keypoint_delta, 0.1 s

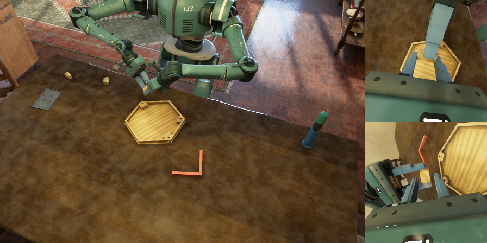R -161 882 948, 50 56 -66, -54 80 27, 37. L -144 891 927, -54 79 28, 68 22 70, 39. Base. Camera 1111, 0 77 64, 100 0 0

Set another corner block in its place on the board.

R488485517500502500499501500 L500500500474491472527509527
